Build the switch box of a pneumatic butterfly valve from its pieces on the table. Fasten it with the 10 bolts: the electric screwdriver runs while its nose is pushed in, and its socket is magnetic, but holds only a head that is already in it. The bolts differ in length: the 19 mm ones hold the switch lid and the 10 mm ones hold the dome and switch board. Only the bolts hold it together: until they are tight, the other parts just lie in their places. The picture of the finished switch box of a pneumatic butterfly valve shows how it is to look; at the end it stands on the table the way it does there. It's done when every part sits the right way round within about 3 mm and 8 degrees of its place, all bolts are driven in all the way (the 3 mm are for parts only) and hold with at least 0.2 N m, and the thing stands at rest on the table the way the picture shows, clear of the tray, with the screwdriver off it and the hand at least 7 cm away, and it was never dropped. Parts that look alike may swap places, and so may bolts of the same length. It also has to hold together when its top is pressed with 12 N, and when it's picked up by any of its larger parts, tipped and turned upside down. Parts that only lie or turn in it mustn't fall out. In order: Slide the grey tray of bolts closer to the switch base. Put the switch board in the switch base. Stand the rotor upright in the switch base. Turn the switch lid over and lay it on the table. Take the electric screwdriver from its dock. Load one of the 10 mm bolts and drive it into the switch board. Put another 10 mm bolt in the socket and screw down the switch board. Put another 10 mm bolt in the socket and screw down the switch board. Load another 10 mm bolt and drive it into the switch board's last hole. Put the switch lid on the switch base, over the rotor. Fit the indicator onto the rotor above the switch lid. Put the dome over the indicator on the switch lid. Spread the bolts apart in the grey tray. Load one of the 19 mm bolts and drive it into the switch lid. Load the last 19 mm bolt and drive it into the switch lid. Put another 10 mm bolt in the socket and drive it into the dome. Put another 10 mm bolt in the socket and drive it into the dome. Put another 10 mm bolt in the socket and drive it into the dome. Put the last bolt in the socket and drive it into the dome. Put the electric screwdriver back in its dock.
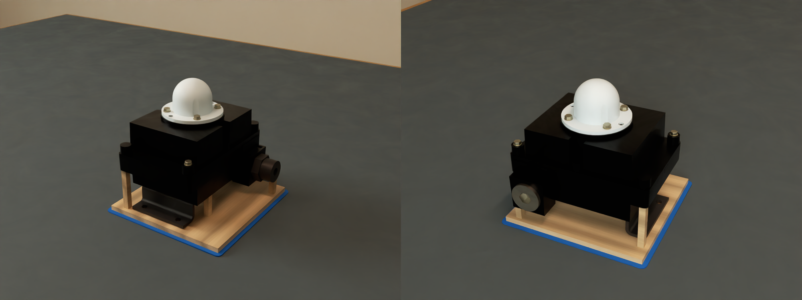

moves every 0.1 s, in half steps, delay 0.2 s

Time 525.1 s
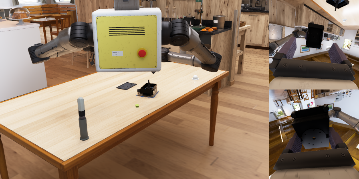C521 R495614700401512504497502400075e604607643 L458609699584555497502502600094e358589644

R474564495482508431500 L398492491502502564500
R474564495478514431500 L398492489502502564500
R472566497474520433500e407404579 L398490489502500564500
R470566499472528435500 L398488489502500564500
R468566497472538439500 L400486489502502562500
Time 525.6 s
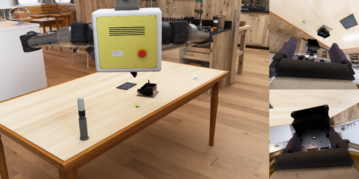C521 R488630698425566503488491401075e597574666 L431607696540591499502500600094e350572641

R466564495472546443500 L420486489500502550500
R464564493472554449500 L446490494499502536500
R464562493475562457500 L474496499499500520500
R464560493479568463500e396520513 L492500500
R464558491483570469500
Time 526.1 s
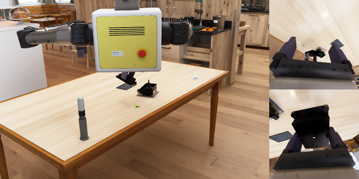C521 R479649697471596502440483422075e563568680 L411604694498600500501500600094e349565639

R464554491487574476500
R466552493489578480500e426536496
R466548495493578484500
R468546495494578488500
R470544497498578492500
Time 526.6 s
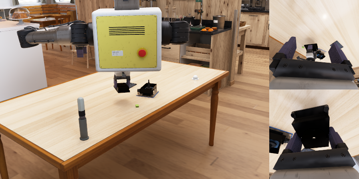C521 R471663694493600501403494478075e541576680 L411605694498600500501500600094e349566639

R476546497498570494500e458536485
R480546497498558498500
R486544500500538498500
R494544500500518500500
R496536498500506500500
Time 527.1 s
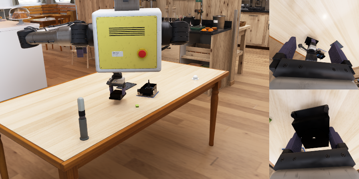C521 R465675693499600501405499532075e531586676 L411604694498600500501500600094e349566639

R500524500
R500510502
R500504502
hold
hold
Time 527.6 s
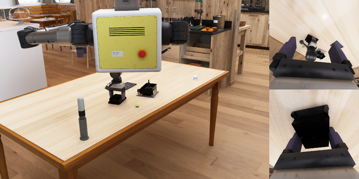C521 R465681693499600501406499535075e530591674 L411604694498600500501500600094e349566639

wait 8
R500500500
R500504500
R500506500
R500506500502500500500
R500506500
